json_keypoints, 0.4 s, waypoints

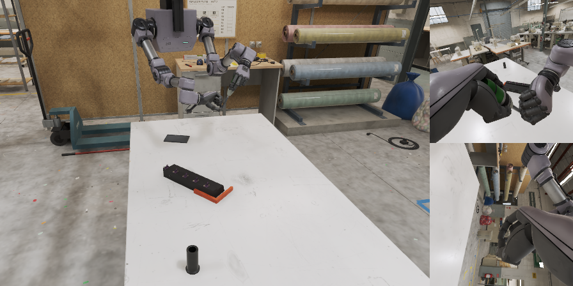R 649 3 269, 55 66 -51, -65 72 24, 0, tips 16 40 108, 21 51 110, 5 44 66, -12 41 59, -28 39 53. L 653 49 381, -6 -48 -87, -88 44 -18, 28, tips 15 -20 124, 22 -64 125, 5 -64 124, -12 -43 56, -28 -40 51. Base. Camera 1936 -821 831, -76 46 -45, 51 86 2
{"right": {"points": [583.4, -76.7, 330.3, 655.7, -4.4, 266.6, 642.7, 10.0, 271.4], "thumb": [15.7, 40.0, 108.5], "index": [21.2, 50.8, 109.7], "middle": [5.0, 44.2, 66.1], "ring": [-11.6, 41.4, 58.6], "little": [-27.5, 39.3, 53.3]}, "left": {"points": [660.3, 107.2, 485.4, 631.9, 59.7, 376.2, 674.3, 38.6, 385.0], "thumb": [14.6, -20.5, 124.1], "index": [22.0, -63.7, 124.5], "middle": [5.0, -63.6, 124.1], "ring": [-11.8, -42.6, 55.6], "little": [-27.7, -39.8, 51.0]}, "base": [0.0, 0.0, 0.000]}

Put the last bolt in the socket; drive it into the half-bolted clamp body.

{"right": {"points": [583.8, -76.4, 331.0, 656.2, -4.3, 267.3, 643.0, 10.3, 272.1], "thumb": [17.3, 44.2, 106.7], "index": [21.2, 46.8, 106.7], "middle": [5.0, 44.1, 66.2], "ring": [-11.7, 41.3, 58.7], "little": [-27.7, 39.1, 52.7]}, "left": {"points": [661.5, 108.9, 489.0, 639.5, 58.3, 381.1, 669.2, 43.5, 387.2], "thumb": [18.5, -53.3, 113.1], "index": [22.0, -47.7, 119.5], "middle": [4.0, -48.7, 117.3], "ring": [-11.6, -42.7, 55.6], "little": [-27.5, -39.9, 50.9]}, "base": [0.0, 0.1, 0.000]}
